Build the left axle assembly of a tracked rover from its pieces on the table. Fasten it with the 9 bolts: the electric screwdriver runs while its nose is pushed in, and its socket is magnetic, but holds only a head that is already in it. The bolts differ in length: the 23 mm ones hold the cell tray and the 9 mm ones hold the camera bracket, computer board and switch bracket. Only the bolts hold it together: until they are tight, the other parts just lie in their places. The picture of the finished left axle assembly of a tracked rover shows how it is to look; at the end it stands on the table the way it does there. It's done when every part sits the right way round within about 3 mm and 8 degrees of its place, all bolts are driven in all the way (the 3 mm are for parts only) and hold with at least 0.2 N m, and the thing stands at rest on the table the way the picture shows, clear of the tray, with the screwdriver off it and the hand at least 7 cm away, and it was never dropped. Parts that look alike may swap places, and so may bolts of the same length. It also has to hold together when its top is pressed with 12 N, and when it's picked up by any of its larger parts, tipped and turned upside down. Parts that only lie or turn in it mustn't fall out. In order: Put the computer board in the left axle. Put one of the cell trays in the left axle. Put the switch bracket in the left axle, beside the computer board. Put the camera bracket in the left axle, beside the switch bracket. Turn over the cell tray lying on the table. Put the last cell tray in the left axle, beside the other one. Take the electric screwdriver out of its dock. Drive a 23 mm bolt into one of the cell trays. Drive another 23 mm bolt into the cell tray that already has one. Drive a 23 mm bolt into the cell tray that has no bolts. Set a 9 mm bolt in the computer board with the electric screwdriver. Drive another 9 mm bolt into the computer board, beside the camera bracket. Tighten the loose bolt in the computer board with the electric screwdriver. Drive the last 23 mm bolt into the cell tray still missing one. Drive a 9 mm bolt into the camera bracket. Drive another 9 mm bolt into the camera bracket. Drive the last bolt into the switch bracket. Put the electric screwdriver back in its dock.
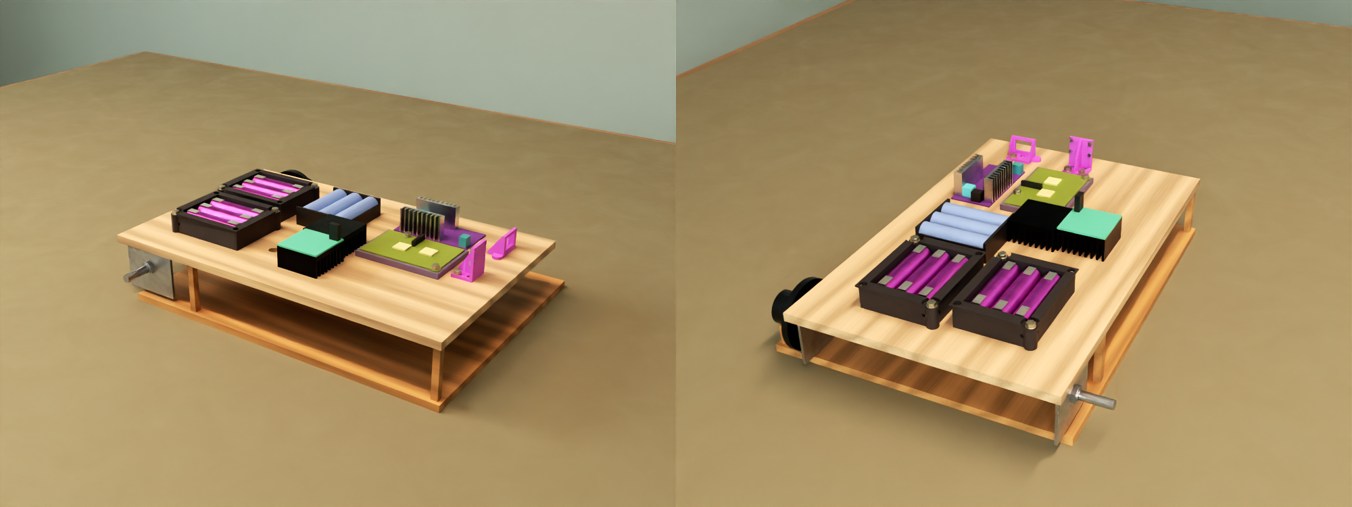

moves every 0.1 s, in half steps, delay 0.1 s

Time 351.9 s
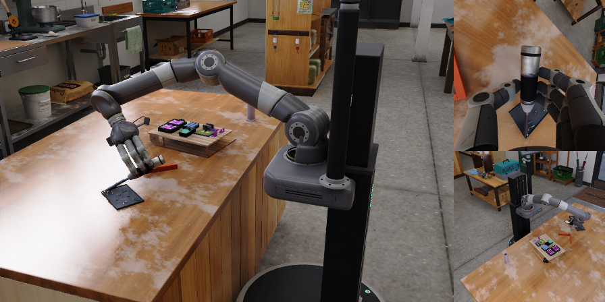C523 R423668608550576458502450413027t500473675i530524677m500523677r470523677e484590641

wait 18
R498498500
R496498500
R494498498506498502500
R496498496516494503500
R500496496522490505500
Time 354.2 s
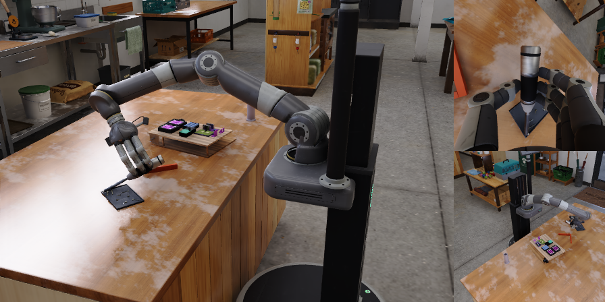C523 R423668608550577461503453412027t500473675i530524677m500523677r470523677e484590640

R500496498524488507500
R500498498524488507500
R500498496524490507500
R502498496526490507500t500525491
R502496496526488507500
